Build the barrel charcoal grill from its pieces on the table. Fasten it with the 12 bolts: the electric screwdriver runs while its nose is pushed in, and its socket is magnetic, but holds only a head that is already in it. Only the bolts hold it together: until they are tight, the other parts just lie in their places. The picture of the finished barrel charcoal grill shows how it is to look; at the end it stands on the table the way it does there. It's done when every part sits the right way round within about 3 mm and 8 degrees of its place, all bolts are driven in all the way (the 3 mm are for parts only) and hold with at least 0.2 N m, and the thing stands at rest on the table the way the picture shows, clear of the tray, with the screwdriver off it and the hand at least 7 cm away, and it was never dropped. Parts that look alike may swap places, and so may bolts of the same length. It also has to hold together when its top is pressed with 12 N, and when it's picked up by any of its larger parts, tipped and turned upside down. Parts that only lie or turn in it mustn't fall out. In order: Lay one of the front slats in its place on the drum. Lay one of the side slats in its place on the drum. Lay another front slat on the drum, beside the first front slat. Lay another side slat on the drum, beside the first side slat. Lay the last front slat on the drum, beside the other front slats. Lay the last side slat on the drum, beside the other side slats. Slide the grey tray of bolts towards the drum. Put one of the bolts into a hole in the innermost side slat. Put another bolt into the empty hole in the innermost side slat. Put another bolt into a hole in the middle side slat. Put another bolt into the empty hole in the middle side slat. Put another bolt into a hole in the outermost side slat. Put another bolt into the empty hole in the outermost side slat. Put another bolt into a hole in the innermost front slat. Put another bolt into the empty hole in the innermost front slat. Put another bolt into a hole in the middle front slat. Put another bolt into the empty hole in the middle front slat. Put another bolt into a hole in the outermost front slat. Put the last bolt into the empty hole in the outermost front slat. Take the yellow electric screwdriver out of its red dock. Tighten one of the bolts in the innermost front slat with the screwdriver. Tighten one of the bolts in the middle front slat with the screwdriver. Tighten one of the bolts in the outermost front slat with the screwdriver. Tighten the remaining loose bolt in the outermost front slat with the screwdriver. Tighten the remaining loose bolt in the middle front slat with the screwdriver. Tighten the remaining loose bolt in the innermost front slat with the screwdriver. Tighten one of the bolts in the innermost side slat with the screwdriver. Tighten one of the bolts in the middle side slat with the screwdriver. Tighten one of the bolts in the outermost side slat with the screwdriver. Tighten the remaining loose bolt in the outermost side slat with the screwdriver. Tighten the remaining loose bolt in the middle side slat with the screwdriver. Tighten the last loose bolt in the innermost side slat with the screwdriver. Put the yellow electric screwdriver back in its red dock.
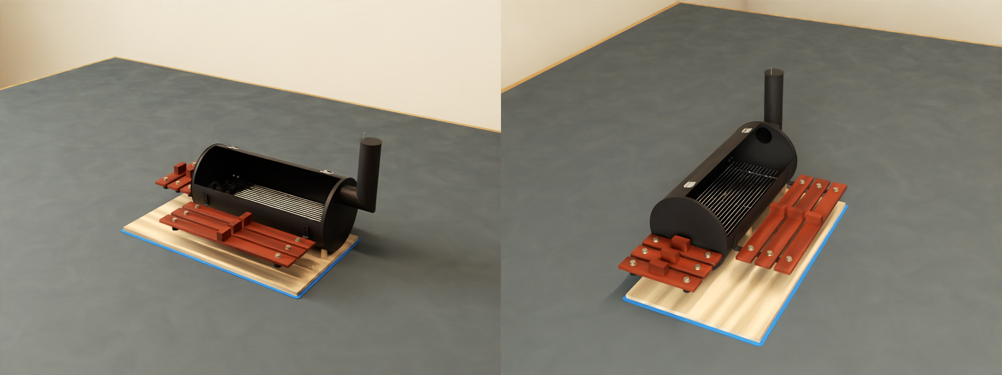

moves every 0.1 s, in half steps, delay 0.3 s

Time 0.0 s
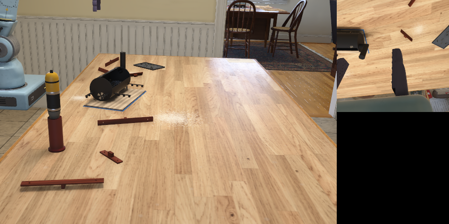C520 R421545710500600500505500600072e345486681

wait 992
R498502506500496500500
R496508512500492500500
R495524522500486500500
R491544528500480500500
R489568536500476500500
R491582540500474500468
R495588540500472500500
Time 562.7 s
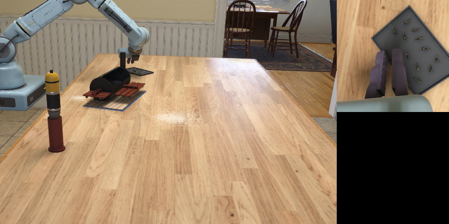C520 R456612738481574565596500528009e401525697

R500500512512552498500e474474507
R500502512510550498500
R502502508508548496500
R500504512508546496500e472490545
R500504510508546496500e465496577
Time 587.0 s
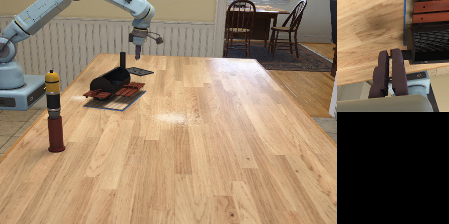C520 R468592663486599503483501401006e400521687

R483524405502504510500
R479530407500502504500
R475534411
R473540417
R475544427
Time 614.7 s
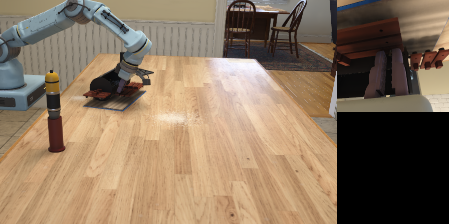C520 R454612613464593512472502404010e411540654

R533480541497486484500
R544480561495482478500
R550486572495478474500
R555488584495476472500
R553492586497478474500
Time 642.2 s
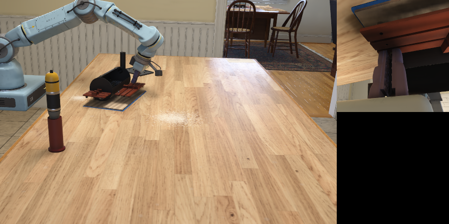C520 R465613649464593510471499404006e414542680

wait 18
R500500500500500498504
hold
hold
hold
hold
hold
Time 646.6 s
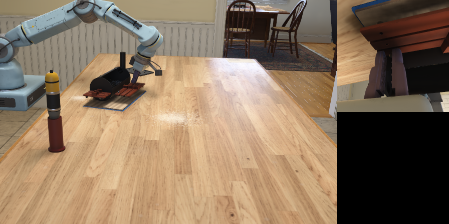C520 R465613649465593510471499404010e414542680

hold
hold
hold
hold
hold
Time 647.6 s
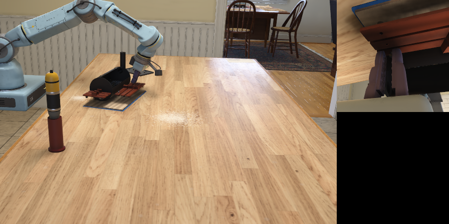C520 R465613649465593510471499404010e414542680

hold
hold
hold
hold
hold
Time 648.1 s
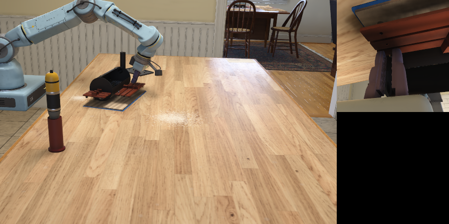C520 R465613649465593510471499404010e414542680

hold
hold
hold
hold
hold
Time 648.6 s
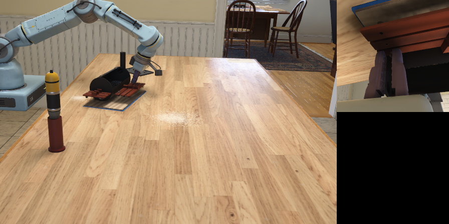C520 R465613649465593510471499404010e414542680

hold
hold
hold
hold
hold
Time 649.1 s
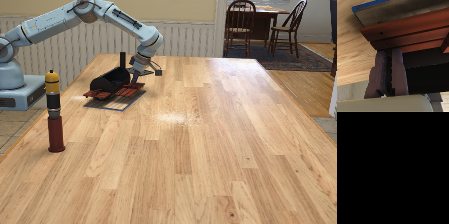C520 R465613649465593510471499404010e414542680

hold
hold
hold
hold
hold
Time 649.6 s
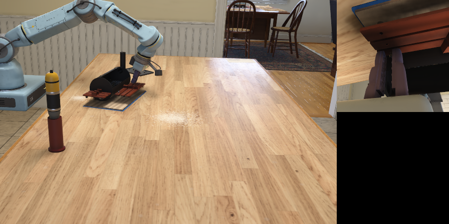C520 R465613649465593510471499404010e414542680

hold
hold
hold
hold
hold
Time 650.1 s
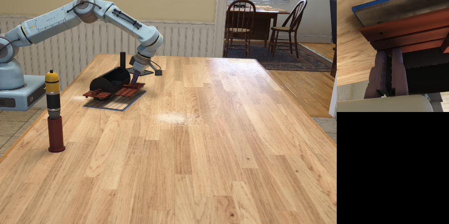C520 R465613649465593510471499404010e414542680

hold
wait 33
R500494498
R500484498
R500476498498498498500
R500476500498492496500
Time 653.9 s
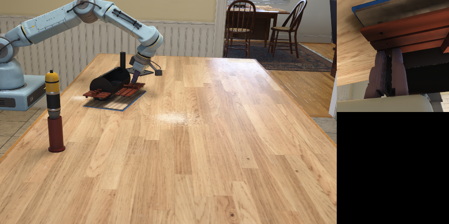C520 R465613649465593510471499404010e414542680

R502468504498482490500
R504452510497472482500
R505438518497462474500
R507432528499456470500
R511430542501452468500
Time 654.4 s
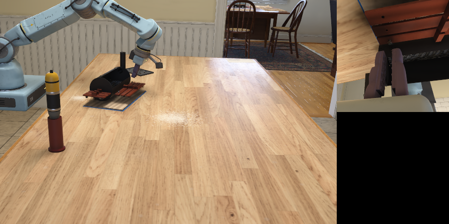C520 R465606649470595505481499402010e411537682

R514436556503452468500
R516448567507452470500
R519462577511452470500
R519476583513452470500
R519490585515452471500
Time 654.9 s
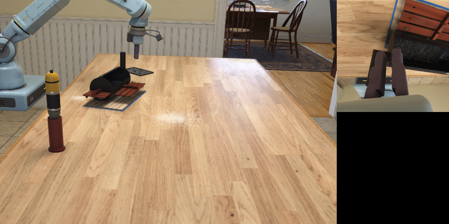C520 R468588660498600499523499403010e397518689

R517500587517452473500
R515506594521450473500
R513514594525450475500
R513524588525452479500
R513534584527452483500
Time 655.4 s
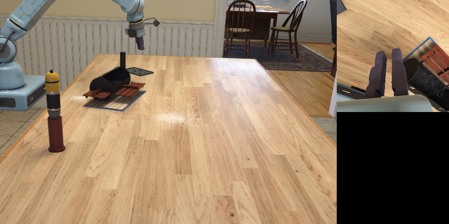C520 R473584684522596518565499424010e387509690

R511540582530452485500
R509546576532450487500
R504552570532450489500
R502558564534450493500
R500564560534450497500
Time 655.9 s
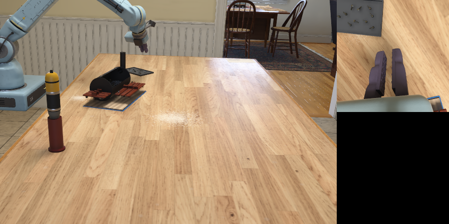C520 R476592708522583551592500460010e391511683

R500566548532454499500
R497562534530460501500
R497550520522470501500
R496536510514480502500
R498520504508488502500
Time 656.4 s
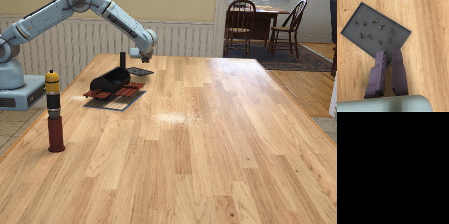C520 R476610724493560579600500509010e411537673

hold
hold
hold
hold
hold
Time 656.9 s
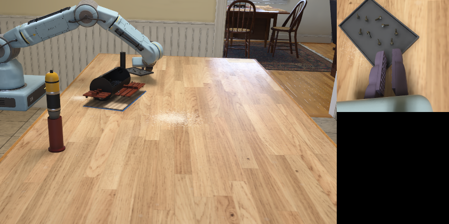C520 R476615726484555582598500519010e415545671

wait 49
R498504506
R497522524
R494538544
R493536540500502500500
R495518520
hold
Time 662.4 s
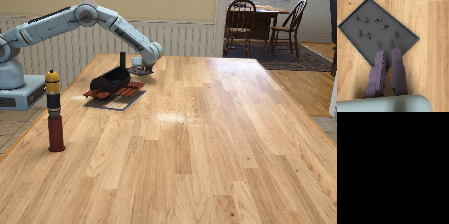C520 R476617728484555582598500519010e416546673

hold
hold
hold
hold
hold
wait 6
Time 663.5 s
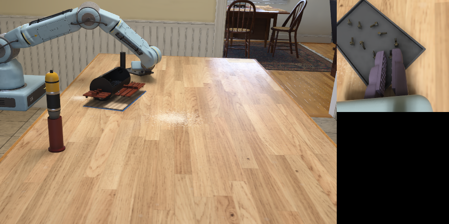C520 R475622734485555582598500518010e417548675

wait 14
R500500500500500500497
hold
hold
R500500500500500500497
hold
hold
hold
hold
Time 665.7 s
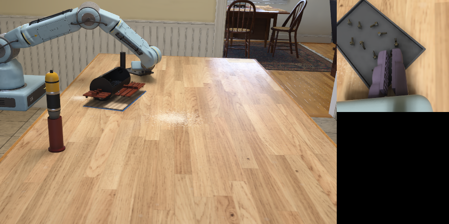C520 R475622734485555582598500518006e417548675

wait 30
R502498500
R502488500
R500480498500502500500
R502478492496506500500
R509474480490514500500
R515464465484522499500
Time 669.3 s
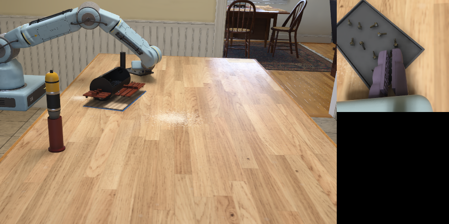C520 R475620734485555582598500518006e416547675

R518454447480530499500
R522446429474540501500
R521446419470544503500
R521450413470542505500
R519458405470544507500
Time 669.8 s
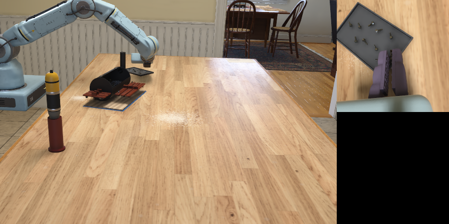C520 R478610724502566575600501497006e408531676

R513462400470544509500
R509464398472544511500
R504470396474544515500
R500474392473546517500
R494478396475544519500
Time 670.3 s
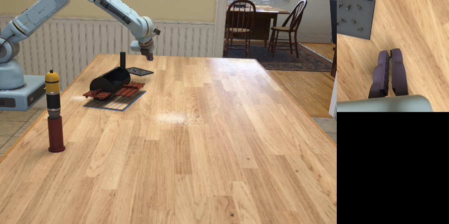C520 R483599701522583552592500460006e399519679

R490484396479544521500
R486490392479544525500
R480496395481544527500
R476502397483544527500
R470508397485544527500
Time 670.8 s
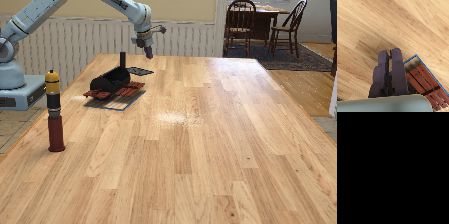C520 R482592672523595521567500426006e396517682

R471514399489542526500
R469520399491544528500
R463526405493544530500
R459534407495544532500
R459538411499544530500
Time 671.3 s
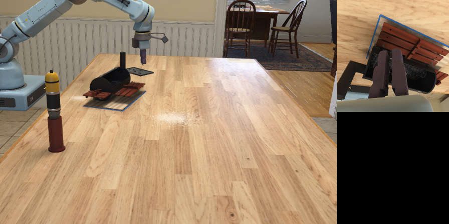C520 R475592643502600501530501405006e403524678

R459544419501542528500
R464546435503538526500
R472540453503530522500
R479532471502522514500
R488520486502512508500
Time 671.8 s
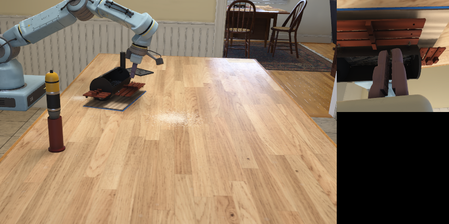C520 R464602618474597503489501401006e412539663

R496510496
hold
hold
hold
hold
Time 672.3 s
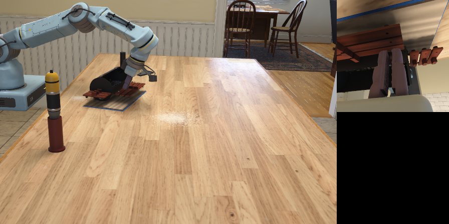C520 R460609611464593511472500404006e414549654

hold
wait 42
R498508500
R498516500
R498518500500502500500
hold
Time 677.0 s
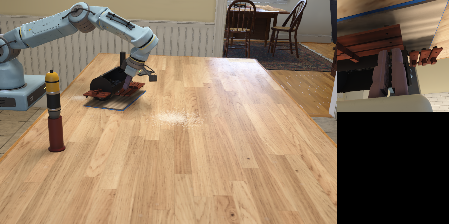C520 R460609611464593511472500404006e414549655

hold
R500500500
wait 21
R500506500502500498500
R500510500504500498500
R500506500504500498500
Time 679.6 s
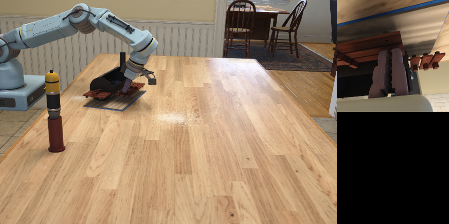C520 R459612611464593511471500404006e415549655

hold
hold
hold
hold
hold
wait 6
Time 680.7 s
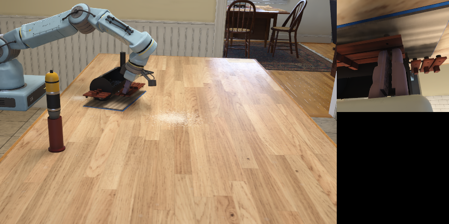C520 R459613611466593513471503404006e415549654

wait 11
R500502500500500500504
hold
R500500500
hold
hold
hold
hold
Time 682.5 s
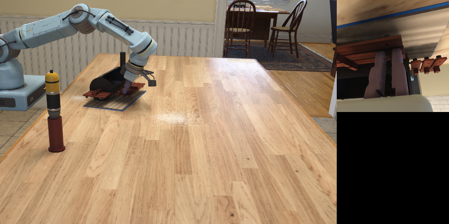C520 R459613611466593513471503404010e415550654

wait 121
R500494500
R498484498
R500478500500498498500
R504478508500492496500
R515474520498484490500
R527466531495474484500
R536456549497466478500
